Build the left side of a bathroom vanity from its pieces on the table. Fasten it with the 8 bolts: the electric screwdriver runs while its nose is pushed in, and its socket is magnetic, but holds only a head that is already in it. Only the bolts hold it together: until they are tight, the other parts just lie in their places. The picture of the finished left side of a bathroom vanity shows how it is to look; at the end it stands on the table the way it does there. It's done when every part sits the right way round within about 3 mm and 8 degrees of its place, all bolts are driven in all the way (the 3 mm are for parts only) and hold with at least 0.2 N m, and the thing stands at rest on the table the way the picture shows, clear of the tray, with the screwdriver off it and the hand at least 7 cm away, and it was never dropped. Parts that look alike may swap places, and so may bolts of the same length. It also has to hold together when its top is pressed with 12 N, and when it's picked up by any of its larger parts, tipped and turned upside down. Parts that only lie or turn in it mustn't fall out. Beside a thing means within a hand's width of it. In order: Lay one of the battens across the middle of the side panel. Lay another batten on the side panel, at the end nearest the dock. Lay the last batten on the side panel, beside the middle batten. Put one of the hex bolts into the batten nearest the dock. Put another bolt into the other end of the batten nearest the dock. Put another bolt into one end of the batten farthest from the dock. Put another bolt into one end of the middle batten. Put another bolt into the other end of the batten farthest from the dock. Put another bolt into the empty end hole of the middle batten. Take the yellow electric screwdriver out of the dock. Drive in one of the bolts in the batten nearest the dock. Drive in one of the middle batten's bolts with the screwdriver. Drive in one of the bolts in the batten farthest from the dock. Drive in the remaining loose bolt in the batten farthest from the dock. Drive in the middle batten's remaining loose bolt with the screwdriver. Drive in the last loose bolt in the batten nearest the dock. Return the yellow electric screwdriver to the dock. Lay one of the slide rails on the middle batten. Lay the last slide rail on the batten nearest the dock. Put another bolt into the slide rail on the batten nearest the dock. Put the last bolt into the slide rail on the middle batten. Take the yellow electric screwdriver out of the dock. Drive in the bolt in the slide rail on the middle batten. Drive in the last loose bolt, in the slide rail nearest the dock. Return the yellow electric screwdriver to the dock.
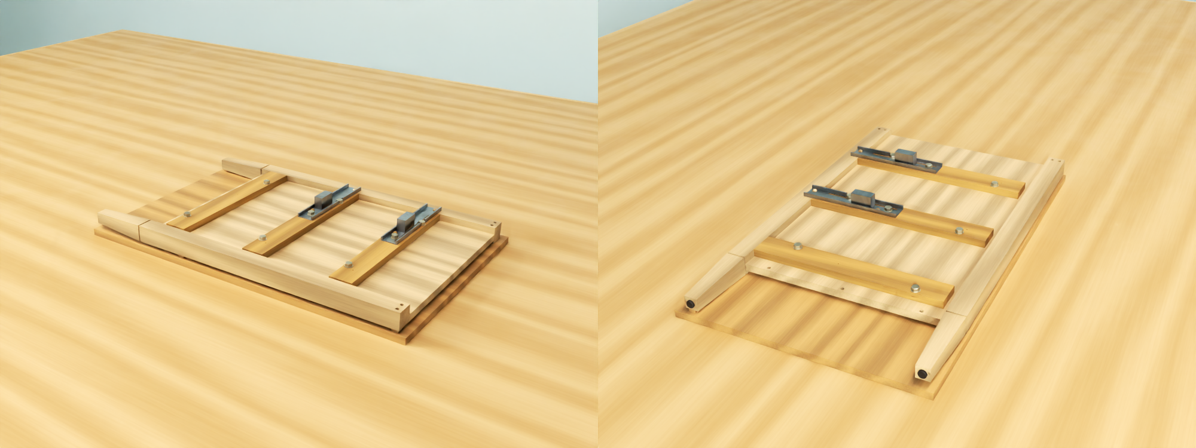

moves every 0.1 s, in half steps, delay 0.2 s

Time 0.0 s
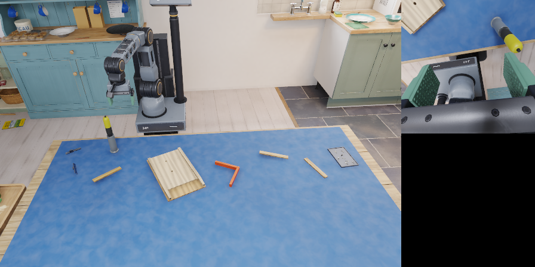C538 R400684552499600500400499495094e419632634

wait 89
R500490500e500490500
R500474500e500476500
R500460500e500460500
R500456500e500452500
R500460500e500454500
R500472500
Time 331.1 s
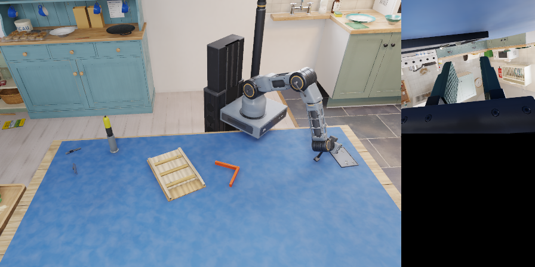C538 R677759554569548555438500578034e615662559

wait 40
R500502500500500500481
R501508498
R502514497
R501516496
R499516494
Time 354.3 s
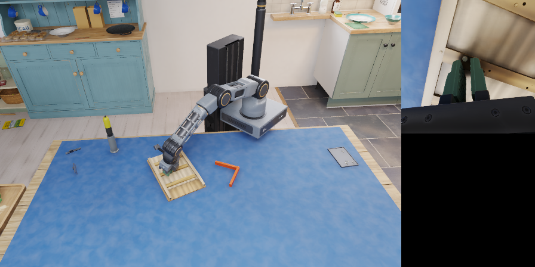C538 R451763512478596515556500583011e517681558

hold
hold
hold
hold
hold
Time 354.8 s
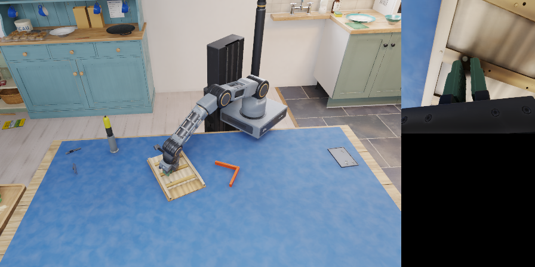C538 R451763512478596515556500583011e517681558

hold
hold
hold
hold
hold
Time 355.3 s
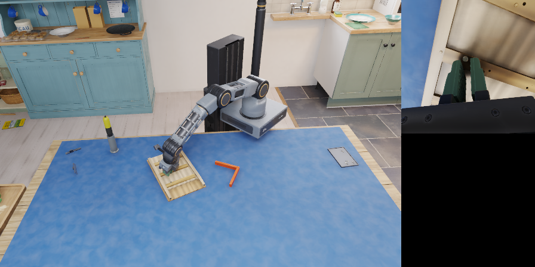C538 R451763512478596515556500583011e517681558

hold
hold
hold
hold
hold
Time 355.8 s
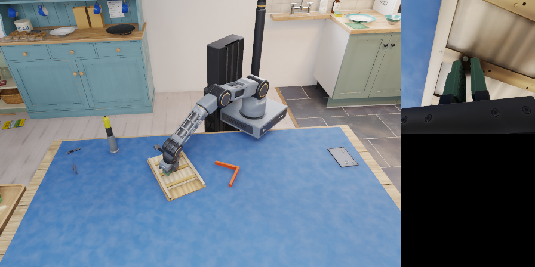C538 R451763512478596515556500583011e517681558

hold
hold
hold
hold
hold
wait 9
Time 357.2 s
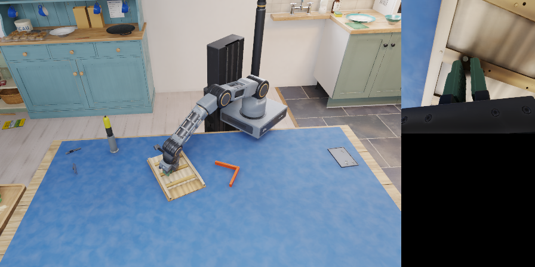C538 R451763512478596515556500583011e517681558

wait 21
R500492500
R501482498
R501468498
R502456497
R500452497
R500460500
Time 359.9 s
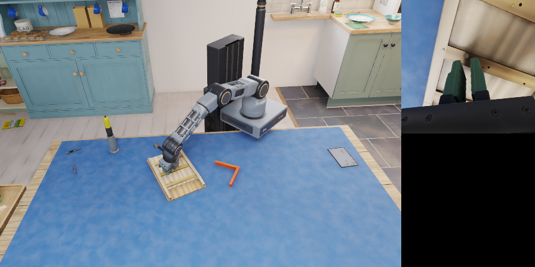C538 R451760512478596515556500583011e517679559

R499470502
R500478503
R500486500
hold
hold
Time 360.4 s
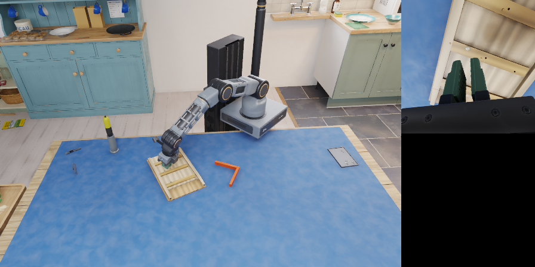C538 R451750512477596515556500583011e518673560

hold
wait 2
R499500502 B497500497
R491500511500502500500 B488500485
R473500527500506500500 B475501467
R452500548500512500500 B462502449
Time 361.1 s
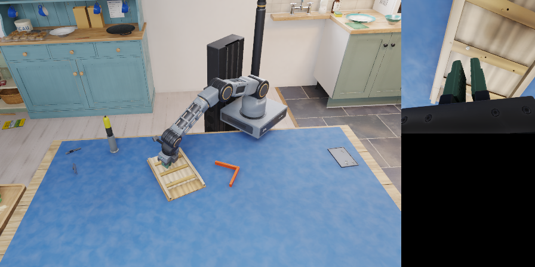C538 R450750512477596515556500583011e518673560

R446500559498514499500 B452503438
R456498552498512499500 B447503434
R474498536500508500500 B447503434
B452503440
R506500492502498501500 B460502450
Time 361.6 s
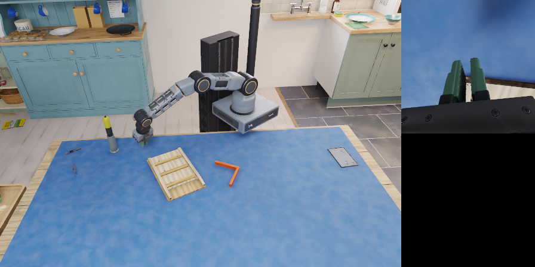C538 R410750562483596521576500565011e490676590

R516498470500494500500 B472501467
R527498443500490500500 B486500485
R534500428502486501500 B496500500
R537500427502486501500 B500500512
R531498438500488500500 B501500521
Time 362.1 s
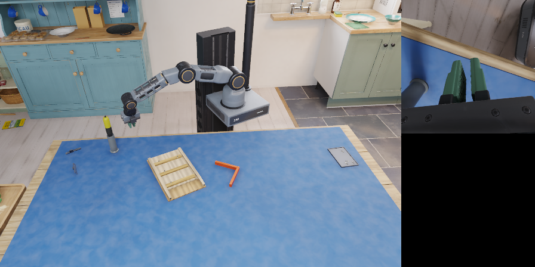C538 R392750596486596523584500554011e474675613

R527500450500488500500 B501500529
R526500457500490500500 B500500538
R524500463500492500500 B500500546
R524498466500492500500 B500500553
R526500467500492500500 B500500560
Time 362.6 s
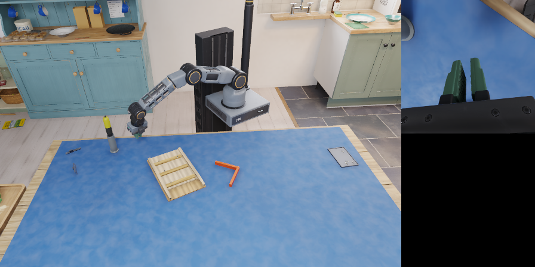C538 R407750569481596520572499570011e483672601

R524500473500494500500 B500500566
R523500477500494500500 B500500571
R522500479500494500500 B500500575
R521500483498494499500 B500500580
R518500486 B500500583
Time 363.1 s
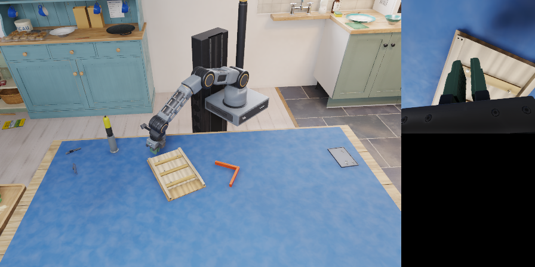C538 R437750535476596514549499587011e500671587

R516500490500498500500 B500500585
R512500494500498500500 B500500585
R507500498500498500500 B500500584
B500500583
R497500500 B500500581
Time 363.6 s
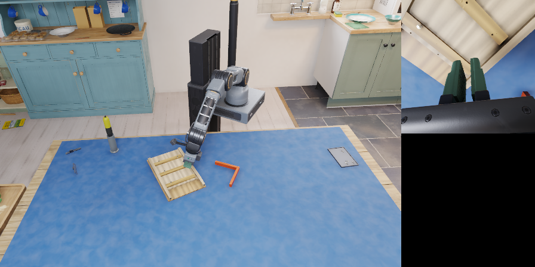C538 R482750508473596505517500598011e524670578

R493500502 B500500577
R486500502500502500500 B500500573
R480500502500504500500 B500500568
R478500503500506500500 B500500562
R473498502500506500500 B500500555
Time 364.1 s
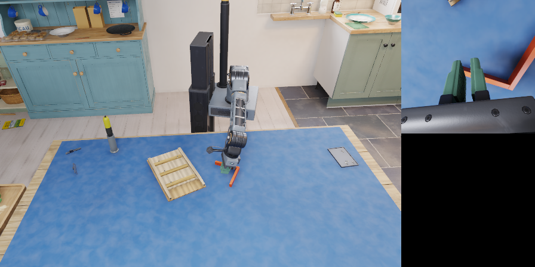C538 R525750498473596497488500599011e545670578

R467500500500506500500 B500500547
R463500499500506500500 B500500539
R460500499500506500500 B500500531
R458500498500508500500 B500500522
R458500498500508500500 B500500513
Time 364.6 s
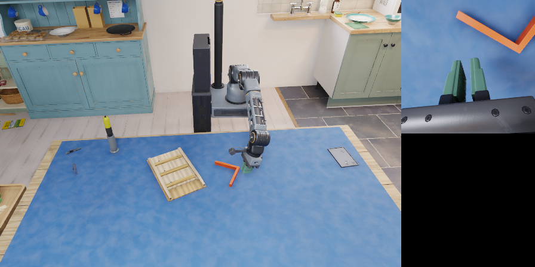C538 R546750498474596494475500597011e556671580

R455500495500508500500
R454498497500508500500 B503500495
R454500500500508500500 B506500487
R457500499499508502500 B510500477
R454500500500508500500 B514500470
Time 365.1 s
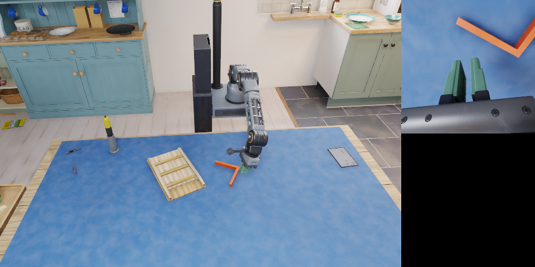C538 R542750498474596494478499597011e554673580

R456500501500508500500 B518499462
R461500505500508500500 B522499455
R462500506500508500500 B525499448
R467500507500506500500 B528498443
R468500508500506500500 B531498436
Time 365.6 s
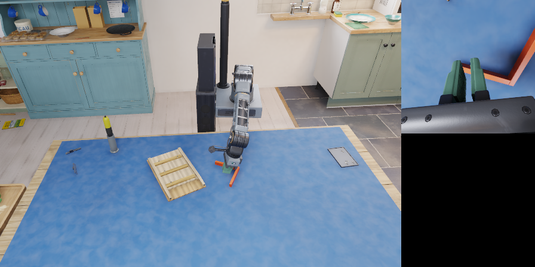C538 R523750499473596499494500600011e548674578

R470498509499506502500 B533498432
R475500509499506502500 B535498428
R480500509500504500500 B537497423
R481500511500504500500 B540497419
R483500512500504500500 B541497418
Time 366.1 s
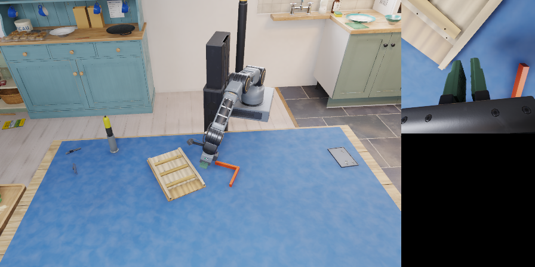C538 R497750509473596506523500597011e543675578

R488500509 B541497417
R492500507500502500500 B541496415
R495500503 B541496415
B541497417
R502500497 B541497420
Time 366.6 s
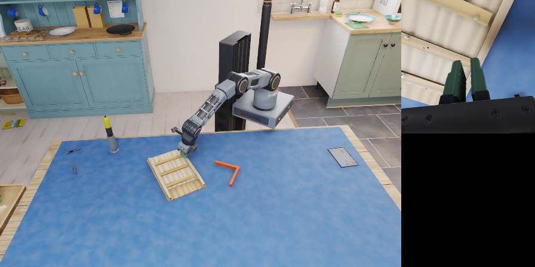C538 R471750532478596515556500583011e539675579

R505500494 B540497420
R504500495500498500500 B538497422
R503500492 B535497427
R507500485500496500500 B533497432
R507500478500496500500 B531497437
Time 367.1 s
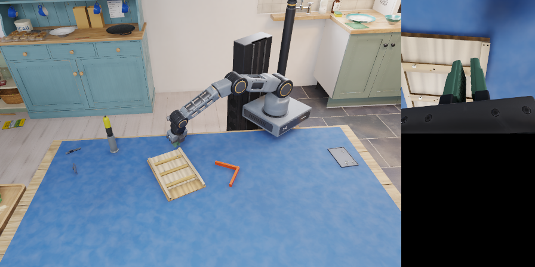C538 R459750554483596521578500562011e538675579

R507500475500496500500 B529498444
R508500473500494500500 B525498451
R509500469500494500500 B522498457
R509500469500494500500 B518499463
R509500469500494500500 B515499471
